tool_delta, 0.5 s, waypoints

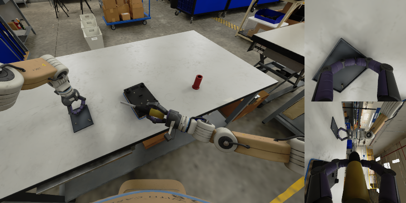R -30 412 300, -92 -3 39, 3 -100 -1, 23, tips 0 -21 129, 0 18 131. L -402 570 407, 0 100 0, 30 0 96, 0, tips 0 8 128, 0 -7 129. Base. Head 0 50. Camera 570, 0 77 64, 100 0 0

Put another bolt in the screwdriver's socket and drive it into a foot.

R500501500500500500485t500520487i500471480 L499498504501500499507t500503500i500495502 E499500
